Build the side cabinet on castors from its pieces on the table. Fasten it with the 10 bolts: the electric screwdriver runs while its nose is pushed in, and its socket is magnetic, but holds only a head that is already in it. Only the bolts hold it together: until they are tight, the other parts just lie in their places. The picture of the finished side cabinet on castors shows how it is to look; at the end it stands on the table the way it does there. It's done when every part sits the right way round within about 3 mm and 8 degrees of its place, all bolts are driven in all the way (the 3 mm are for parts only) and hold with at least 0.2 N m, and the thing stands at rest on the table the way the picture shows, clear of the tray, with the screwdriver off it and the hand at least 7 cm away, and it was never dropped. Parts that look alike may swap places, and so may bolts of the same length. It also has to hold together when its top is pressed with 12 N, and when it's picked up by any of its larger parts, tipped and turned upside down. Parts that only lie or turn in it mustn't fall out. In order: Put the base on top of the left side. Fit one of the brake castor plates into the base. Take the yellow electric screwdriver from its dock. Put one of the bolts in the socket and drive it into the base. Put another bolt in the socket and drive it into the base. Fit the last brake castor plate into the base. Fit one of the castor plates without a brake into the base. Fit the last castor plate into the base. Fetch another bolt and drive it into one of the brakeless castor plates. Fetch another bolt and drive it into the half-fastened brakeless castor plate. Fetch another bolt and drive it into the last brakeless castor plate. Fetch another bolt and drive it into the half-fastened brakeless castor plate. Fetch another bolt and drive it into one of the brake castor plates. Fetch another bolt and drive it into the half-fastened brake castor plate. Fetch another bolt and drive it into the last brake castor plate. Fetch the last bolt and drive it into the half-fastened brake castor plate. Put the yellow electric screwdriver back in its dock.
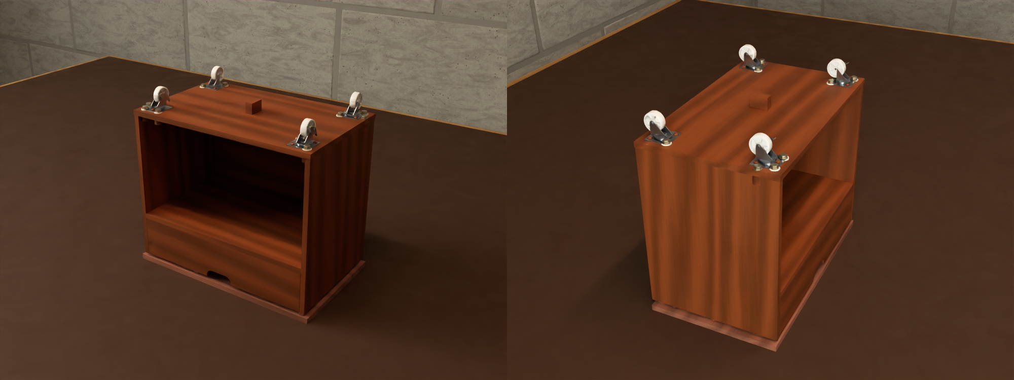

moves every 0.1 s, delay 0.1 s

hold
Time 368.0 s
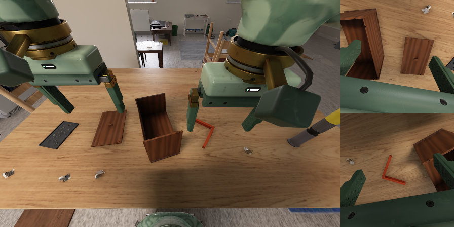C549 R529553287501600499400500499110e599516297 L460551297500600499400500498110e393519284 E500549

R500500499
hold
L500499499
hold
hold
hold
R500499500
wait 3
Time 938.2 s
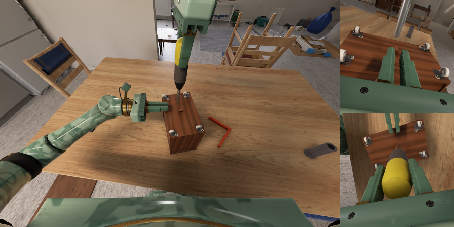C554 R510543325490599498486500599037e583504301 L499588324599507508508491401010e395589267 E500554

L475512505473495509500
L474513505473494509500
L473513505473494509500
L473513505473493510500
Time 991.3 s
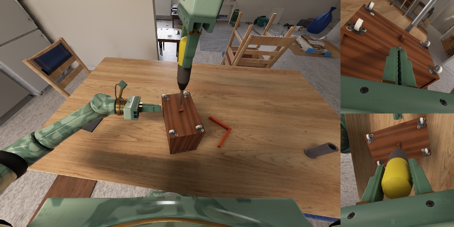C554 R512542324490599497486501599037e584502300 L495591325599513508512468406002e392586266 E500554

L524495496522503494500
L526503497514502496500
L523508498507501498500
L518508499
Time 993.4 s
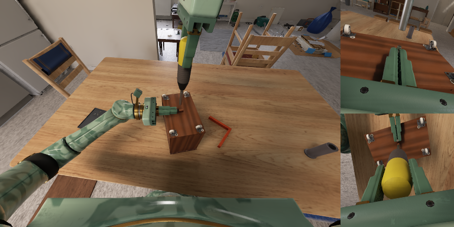C554 R512542324490599497486501599037e584502300 L510593323600502506506500400002e405596268 E500554

R493506499
R492508499
R493507498
R496505498
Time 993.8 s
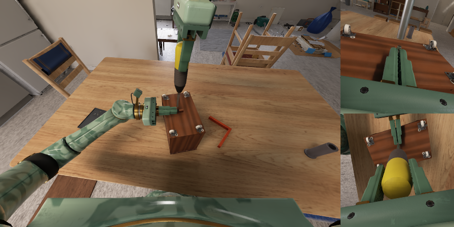C554 R509545324490599497486501599037e583504301 L510593323600502506506500400002e405596268 E500554

R499503499
R500501499 L500499499
R500501499
R499501499
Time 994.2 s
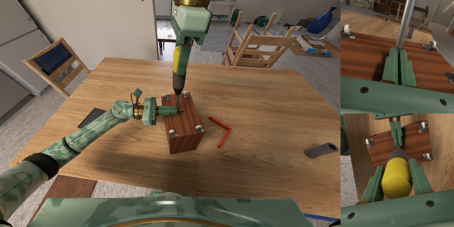C554 R508547323490599497486501599037e582505302 L510593323600502506506500400002e405596268 E500554

R500502499
R500502499
R500503500
R500504500
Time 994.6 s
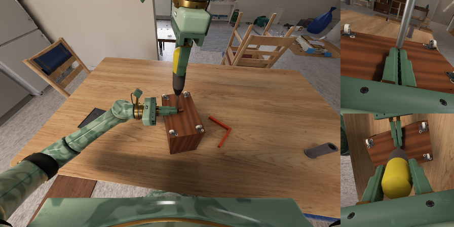C554 R508548323490599497486501599037e582505302 L510593323600503506506500400002e405596268 E500554

R500504500
R501503500
hold
R500501500
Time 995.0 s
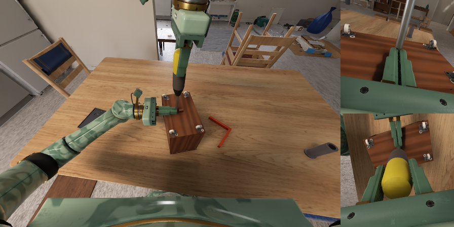C554 R509548323490599497486501599037e582506302 L510593323600503506506500400002e405596268 E500554

R499499499 L500498500500499498500
hold
hold
R500500500
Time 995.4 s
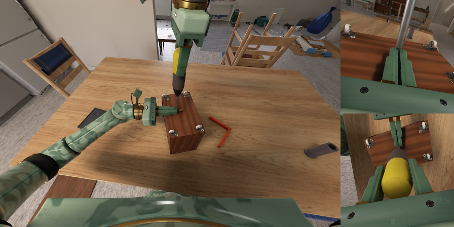C554 R508548323490599497486501599037e582505302 L510593323600502507507500400002e405596268 E500554

hold
hold
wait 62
R500499499
R500495499
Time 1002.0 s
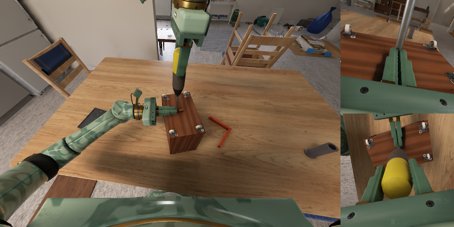C554 R508548323490599497486501599037e582505302 L510593323600502507507500400002e405596268 E500554

R498493498500500499500
R494494498500500496500
R491496499501500494500
R490498499501500494500
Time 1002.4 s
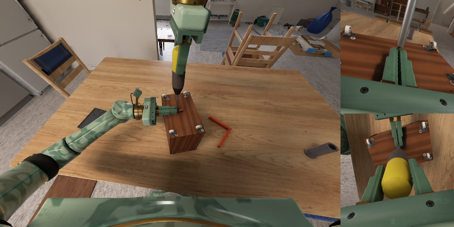C554 R507546323492600497486502599037e579504302 L510593323600501507507500400002e405596267 E500554

R493498499501500496500 L500500499
hold
hold
R500499498
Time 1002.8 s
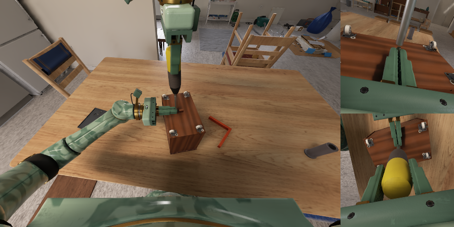C554 R504546323499600498486501599037e574501301 L510593323600501507507500400002e405596267 E500554

hold
hold
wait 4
R500499499
R500500499
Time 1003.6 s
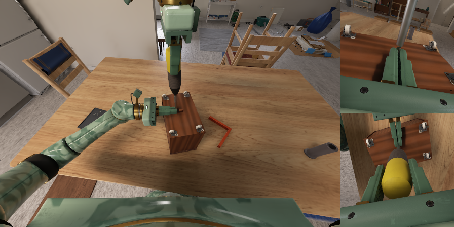C554 R504547323498600498486501599037e574501301 L510593323600501507507500400002e405596267 E500554

hold
R501500499
hold
R500500499
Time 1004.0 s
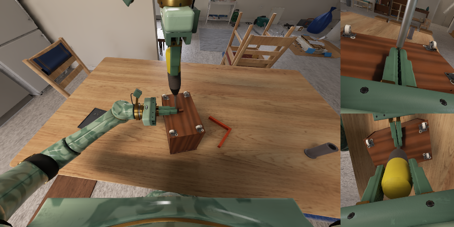C554 R504547323498600498486501599037e574502301 L510593323600501507507500400002e405596267 E500554

R500501499
R500502499
R501501500
R501502500
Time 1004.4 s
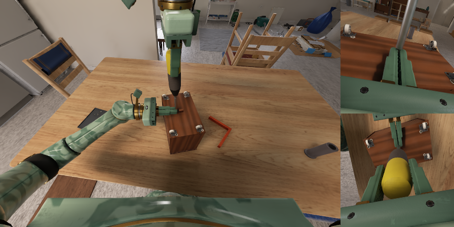C554 R504548323498600498486501599037e575502302 L510593323600502507507500400002e405596267 E500554

R501503499
R501504499500500499500
hold
hold
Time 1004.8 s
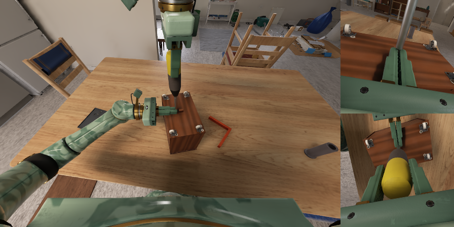C554 R505549323498600498486502599037e575503302 L510593323600502507507500400002e405596268 E500554

hold
R501500499
R500498499 L500498500500500499506
R500497499
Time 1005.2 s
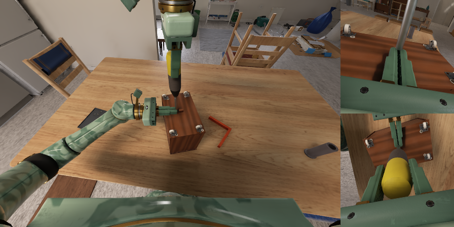C554 R505549323499600498486502599037e574502302 L510593323600502507507500400002e405596268 E500554

hold
L500499499500500500500
hold
hold
hold
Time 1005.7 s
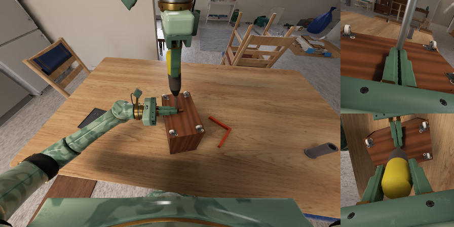C554 R505548323499600498486502599037e574502302 L510593323600502507507500400002e405596268 E500554

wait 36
L500500499500500501514
L500500499500500501508
R500498499 L500499499500500500500
L500499499
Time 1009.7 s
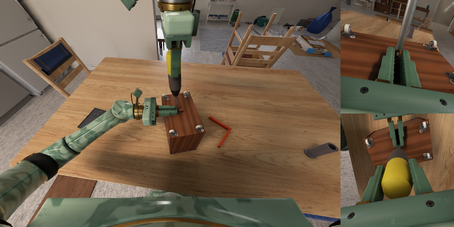C554 R505549323499600498486502599037e574502302 L510593323600503507507500400010e405596268 E500554

hold
hold
R500497499
R500493499
R501488499500500501500
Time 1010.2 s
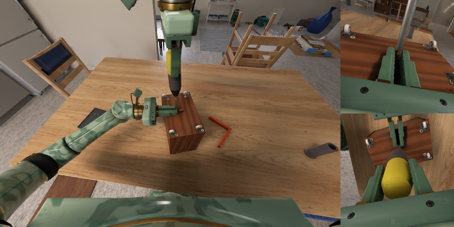C554 R505548323499600498486502599037e574502301 L510593323600502507507500400010e405596268 E500554

R506483499500500504500
R512482505499500506500
R519486517499500506500
R523492529500500504500
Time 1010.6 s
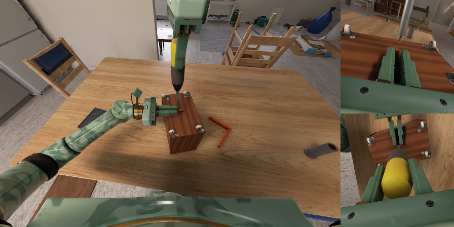C554 R508542324493600497486502599037e578501301 L510593323600502507507500400010e405596268 E500554

R524496536
R523498538
R522498539
R520500537
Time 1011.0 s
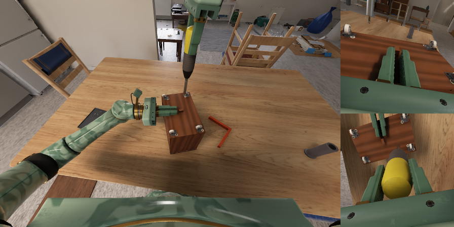C554 R519541342490599497486502599037e581502300 L510593323600502507507500400010e405596268 E500554

R516506531
R510510521
R504510509
R501506501500500500500
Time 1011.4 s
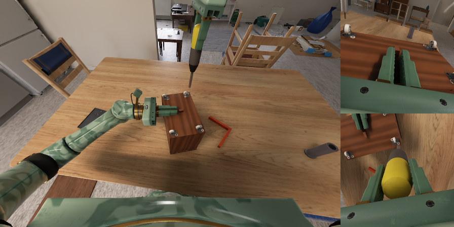C554 R523544351490600497486501599037e579504302 L510593323600502507507500400010e405596268 E500554

R500502499
R500500499
hold
hold
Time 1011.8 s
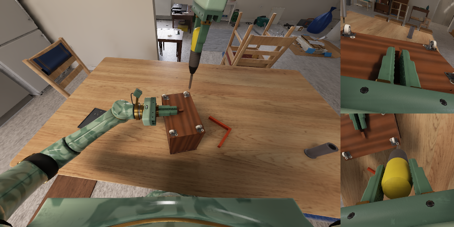C554 R523546352490599497486502599037e579505302 L510593323600502507507500400010e405596268 E500554

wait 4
R500499499
R499501498
R499503498
R499504498
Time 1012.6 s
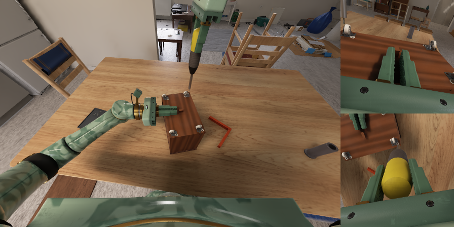C554 R523547351490599497486502599037e580506302 L510593323600502507507500400010e405596268 E500554

R500503498
R499503498
R499502498
hold
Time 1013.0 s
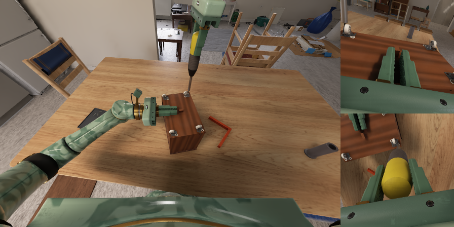C554 R523549351490599497486502599037e580507303 L510593323600502507507500400010e405596268 E500554

R500500499
hold
R500500500
R501499500
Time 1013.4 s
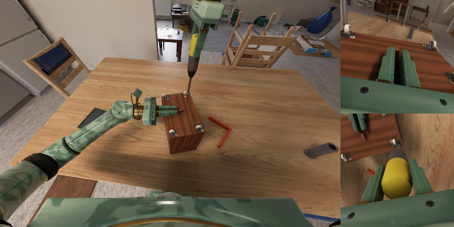C554 R522550351490599497486502599037e580507303 L510593323600502507507500400010e405596268 E500554

R501500499
R501500499
R500501499
R500498499
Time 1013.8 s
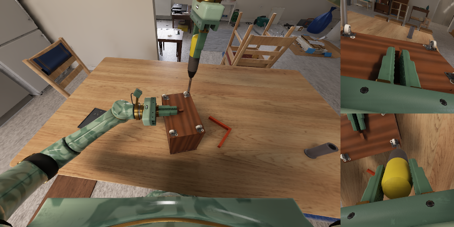C554 R523550351490599497486501599037e581507303 L510593323600502507507500400010e405596268 E500554

hold
hold
hold
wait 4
R500497499
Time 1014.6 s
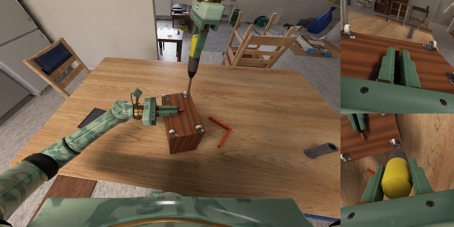C554 R523550351490599497486502599037e581507303 L510593323600502507507500400010e405596268 E500554

R500496498
hold
R499497498
hold
